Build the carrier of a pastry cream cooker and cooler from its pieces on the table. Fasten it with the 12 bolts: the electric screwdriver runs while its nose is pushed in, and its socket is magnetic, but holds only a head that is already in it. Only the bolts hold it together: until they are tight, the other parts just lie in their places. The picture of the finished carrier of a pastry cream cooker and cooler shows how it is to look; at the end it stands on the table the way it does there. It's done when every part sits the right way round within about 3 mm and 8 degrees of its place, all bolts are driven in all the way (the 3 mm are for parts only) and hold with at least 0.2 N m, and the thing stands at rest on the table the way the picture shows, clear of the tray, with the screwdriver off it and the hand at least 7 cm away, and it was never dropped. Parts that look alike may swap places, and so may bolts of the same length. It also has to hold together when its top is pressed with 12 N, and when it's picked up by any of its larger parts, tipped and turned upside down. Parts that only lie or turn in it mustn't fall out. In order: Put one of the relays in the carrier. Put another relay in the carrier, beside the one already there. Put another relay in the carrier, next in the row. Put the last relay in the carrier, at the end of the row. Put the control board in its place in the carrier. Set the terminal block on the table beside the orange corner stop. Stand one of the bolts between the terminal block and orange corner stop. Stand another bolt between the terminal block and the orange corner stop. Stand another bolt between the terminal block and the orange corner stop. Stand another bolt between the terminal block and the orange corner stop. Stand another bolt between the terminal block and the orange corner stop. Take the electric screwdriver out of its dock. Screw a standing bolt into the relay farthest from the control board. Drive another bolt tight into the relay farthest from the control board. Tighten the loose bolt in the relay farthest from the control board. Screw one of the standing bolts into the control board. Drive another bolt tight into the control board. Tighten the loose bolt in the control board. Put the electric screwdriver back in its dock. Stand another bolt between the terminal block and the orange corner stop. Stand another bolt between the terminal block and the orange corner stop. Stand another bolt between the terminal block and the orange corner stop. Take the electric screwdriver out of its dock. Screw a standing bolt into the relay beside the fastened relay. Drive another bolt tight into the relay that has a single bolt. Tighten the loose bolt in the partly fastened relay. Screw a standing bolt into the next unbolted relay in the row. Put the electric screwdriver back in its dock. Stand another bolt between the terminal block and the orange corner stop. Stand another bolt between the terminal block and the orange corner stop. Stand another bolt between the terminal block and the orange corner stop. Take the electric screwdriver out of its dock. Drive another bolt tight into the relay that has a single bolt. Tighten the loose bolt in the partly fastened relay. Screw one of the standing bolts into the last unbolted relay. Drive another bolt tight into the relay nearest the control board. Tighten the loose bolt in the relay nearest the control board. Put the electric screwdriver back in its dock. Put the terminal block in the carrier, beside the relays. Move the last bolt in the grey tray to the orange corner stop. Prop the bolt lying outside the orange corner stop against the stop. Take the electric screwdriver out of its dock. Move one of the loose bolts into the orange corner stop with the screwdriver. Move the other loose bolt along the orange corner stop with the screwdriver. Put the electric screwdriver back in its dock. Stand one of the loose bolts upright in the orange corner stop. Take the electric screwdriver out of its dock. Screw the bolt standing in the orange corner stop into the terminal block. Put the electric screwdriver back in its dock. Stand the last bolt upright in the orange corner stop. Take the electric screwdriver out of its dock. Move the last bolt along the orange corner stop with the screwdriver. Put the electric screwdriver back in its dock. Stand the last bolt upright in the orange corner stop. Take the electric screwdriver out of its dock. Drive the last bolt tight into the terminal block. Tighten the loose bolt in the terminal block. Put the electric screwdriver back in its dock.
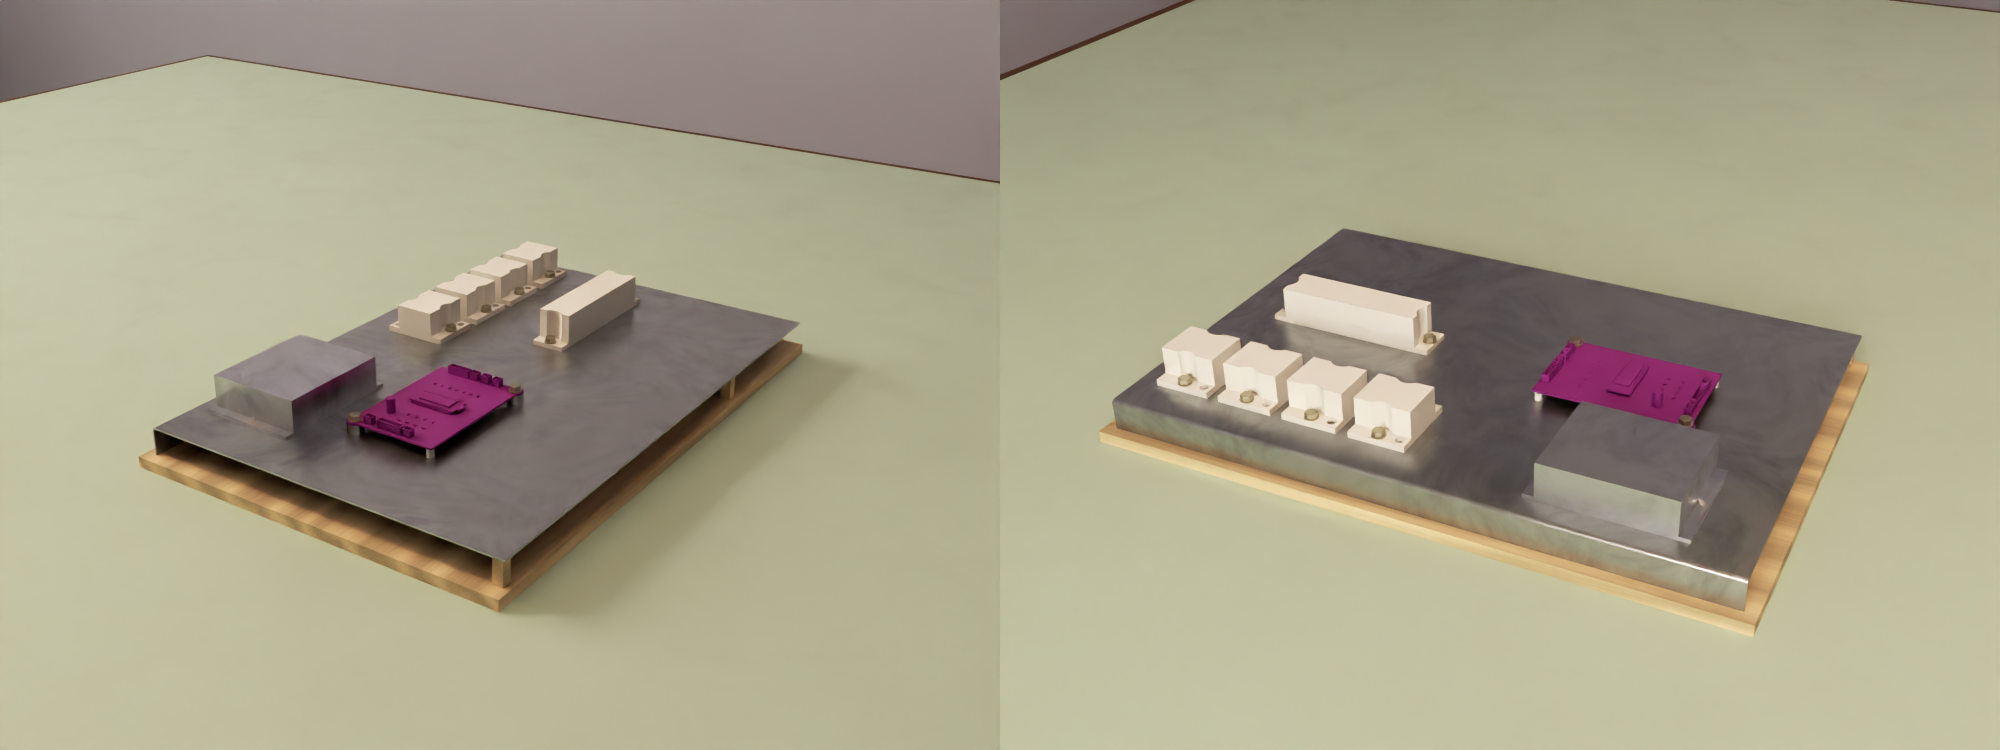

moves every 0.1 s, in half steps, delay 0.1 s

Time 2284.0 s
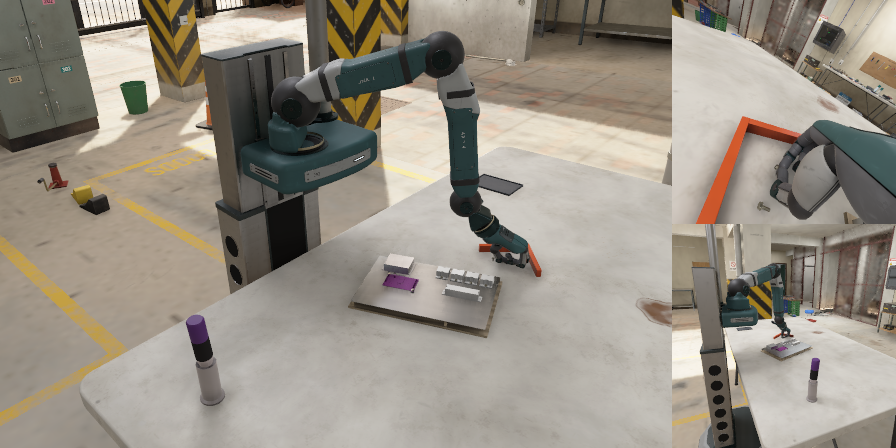C527 R607697564511597522590500456000t518539607i519552608m506543574e556560564

R500498500t500500499m500500497
R501492502t500502499m500500497
R501486502m500500497
R500482500
